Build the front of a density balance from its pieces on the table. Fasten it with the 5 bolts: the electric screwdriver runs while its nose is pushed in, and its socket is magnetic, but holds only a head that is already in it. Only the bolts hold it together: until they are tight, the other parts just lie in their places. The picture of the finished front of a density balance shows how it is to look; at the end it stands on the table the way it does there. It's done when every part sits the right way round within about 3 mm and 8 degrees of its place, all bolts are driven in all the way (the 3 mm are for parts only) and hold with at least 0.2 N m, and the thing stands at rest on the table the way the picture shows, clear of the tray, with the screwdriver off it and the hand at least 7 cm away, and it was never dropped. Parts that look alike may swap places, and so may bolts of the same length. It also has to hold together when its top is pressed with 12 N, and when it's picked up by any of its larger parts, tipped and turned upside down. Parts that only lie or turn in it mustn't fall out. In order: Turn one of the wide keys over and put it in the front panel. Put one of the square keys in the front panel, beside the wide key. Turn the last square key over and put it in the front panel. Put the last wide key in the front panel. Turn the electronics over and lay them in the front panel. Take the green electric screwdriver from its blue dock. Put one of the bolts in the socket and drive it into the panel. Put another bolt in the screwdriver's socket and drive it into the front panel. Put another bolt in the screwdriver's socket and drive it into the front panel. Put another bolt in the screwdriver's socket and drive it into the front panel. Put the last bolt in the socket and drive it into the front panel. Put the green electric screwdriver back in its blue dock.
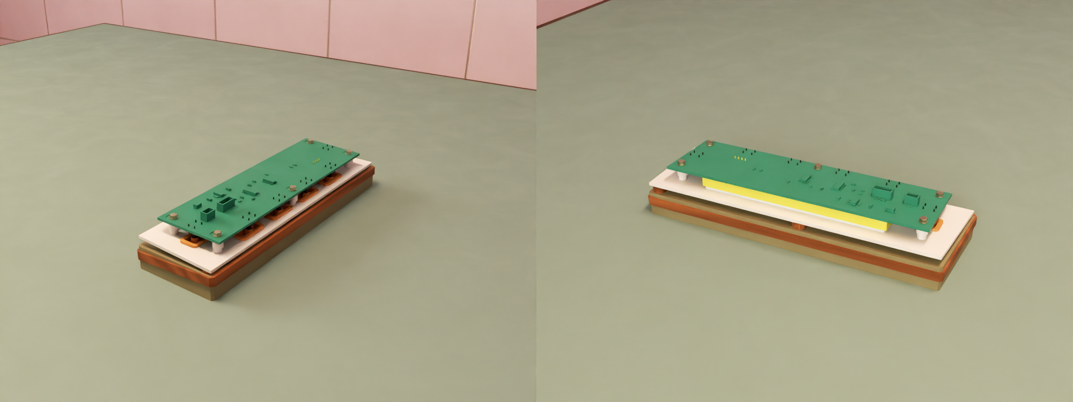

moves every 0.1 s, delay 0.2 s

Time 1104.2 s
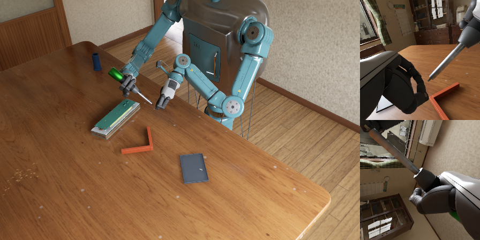C540 R441698530463518409553423463000t535564603i520538567m505538567e452718653 L476720536449582475492525597000t518460606i520450607m506455562e555721542

R492498518504502509500 L508508511500513492500t500497498i500501499m500500502e514511509
R493501524505503512500 L500511517499519488500t500501499i500496500m500501506e510508509
R494505529505504515500 L492514521499523485500t500505500i499491501m500503508
R495507531506504516500 L487515523499526483500t500506501i499491501m500500507
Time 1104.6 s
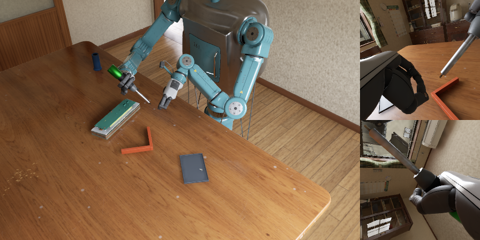C540 R439697534460517410558428461000t535564603i520538567m505538567e449716658 L479722539452585480503525597000t518460606i520450607m506455563e559724544

R497507531506504516500 L484516524499528483500i498494501m500500506
R497507531506503516500 L483517524499528483500m500499504
R497508531506503516500i502509490 L484516525499527483500e482486488
R496508531506504516500 L484515525499527483500
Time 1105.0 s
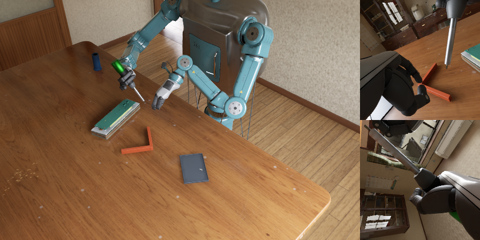C540 R436699547451513414570446452000t535564603i520538567m505538567e445713672 L474729549469595493544520588001t518465607i519441608m506456571e558723544

R496507531506504516500 L486515522500525484500
R497506531506504516500 L489513519500521487500
R497507529505504516500 L493508513500513492500
R497508527505503514500 L497504505500505497500
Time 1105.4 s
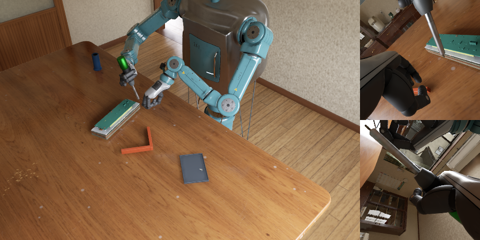C540 R434702561444507417578469445000t535564603i520538567m505538566e443708686 L468737559493600500577506563002t518466607i518440608m506456574e550718541

R497510521504502511500
R498512514503502507500
R499513508502501503500i501509490
R499512503
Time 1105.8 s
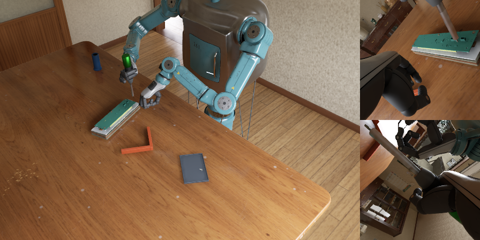C540 R433706572440500420580489440000t535564603i520538567m505538566e445705697 L467739563500600500585500553002t518466607i518440608m506456574e547717541

R499508501
hold
R500500500
hold
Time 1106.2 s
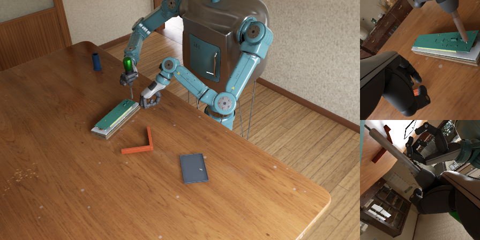C540 R432711574439499420579493440000t535564603i520538567m505538566e448708699 L467739563500600500584500554002t518466607i518440608m506456574e547717541

hold
hold
hold
hold
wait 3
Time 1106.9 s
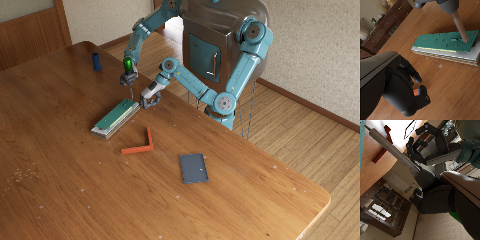C540 R432711574439499421579492440000t535564603i520538567m505538566e449708699 L467739563500600500584500554002t518466607i518440608m506456574e547717541

hold
hold
hold
hold
Ri501509490
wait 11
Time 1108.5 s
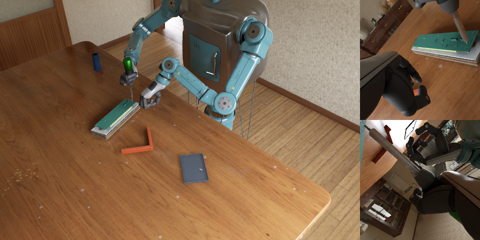C540 R432711574439499421579492440000t535564603i520538567m505538566e449708699 L467739563500600500584500554002t518466607i518440608m506456574e547717541

hold
hold
hold
hold
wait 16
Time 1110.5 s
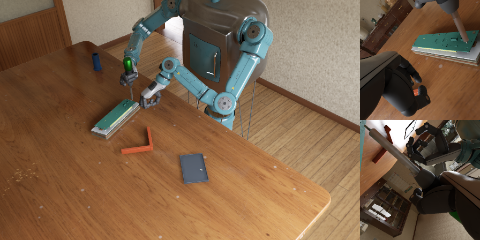C540 R432711574439499421579492440000t535564603i520538567m505538566e449708699 L467739563500600500584500554002t518466607i518440608m506456574e547717541

hold
hold
hold
hold
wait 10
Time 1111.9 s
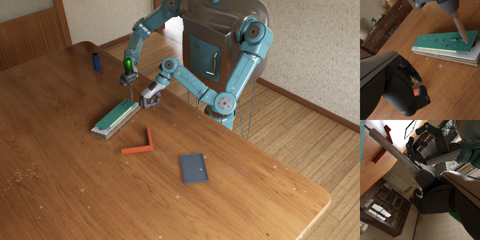C540 R432711574439499421579492440000t535564603i520538567m505538566e449708699 L467739563500600500584500554002t518466607i518440608m506456574e547717541

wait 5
R501500500
R502501498
R502503498
R502504498
R502503499
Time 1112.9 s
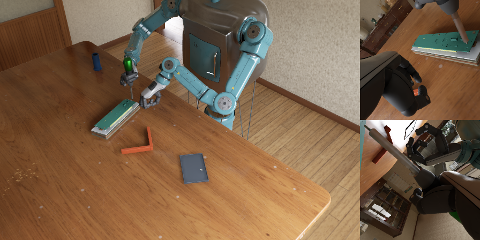C540 R433711574439499421579492440000t535564603i520538567m505538566e449708698 L467739563500600500584500554002t518466607i518440608m506456574e547717541

R501502499
hold
R500501500
hold
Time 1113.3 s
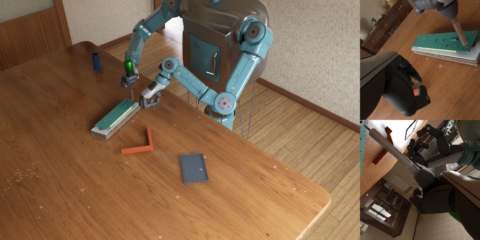C540 R433712573439499421579492439000t535564603i520538567m505538566e449710698 L467739563500600500584500554002t518466607i518440608m506456574e547717541

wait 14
Ri502509489
hold
hold
hold
hold
Ri501509490
hold
hold
hold
hold
hold
hold
hold
hold
Rm499508493
hold
hold
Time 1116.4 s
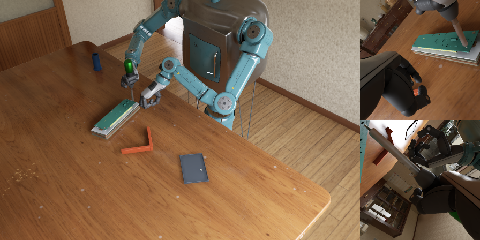C540 R433713573439499421579492440000t535564603i520538567m505538566e450710697 L467739563500600500584500554002t518466607i518440608m506456574e547717541

Rm500508492
hold
hold
Rm501508492
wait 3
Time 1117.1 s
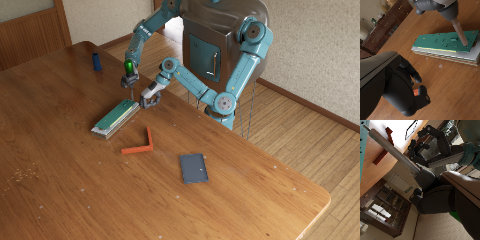C540 R433713573439499421579492440000t535564603i520538567m505538567e450710697 L467739563500600500584500554002t518466607i518440608m506456574e547717541

R501500500
R501501500
hold
hold
R500501501
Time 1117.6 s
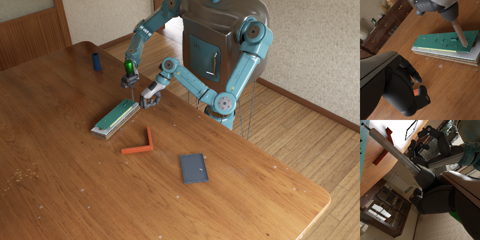C540 R434713573439499421579492440000t535564603i520538567m506538567e450710697 L467739563500600500584500554002t518466607i518440608m506456574e547717541

hold
hold
R500500500
hold
R500501500i501510490
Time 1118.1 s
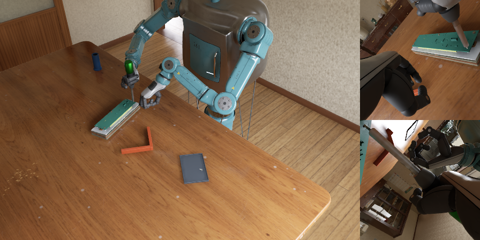C540 R434714574439499421579492440000t535564603i520538567m506538567e450711698 L467739563500600500584500554002t518466607i518440608m506456574e547717541

hold
hold
hold
hold
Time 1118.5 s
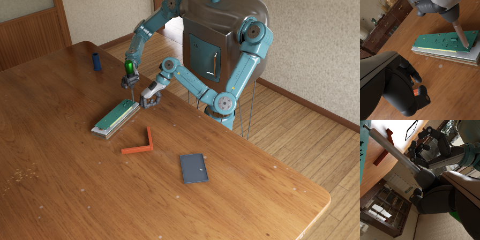C540 R434714573439499421579492440000t535564603i520538567m506538567e450710698 L467739563500600500584500554002t518466607i518440608m506456574e547717541

hold
hold
Rm500507491
hold
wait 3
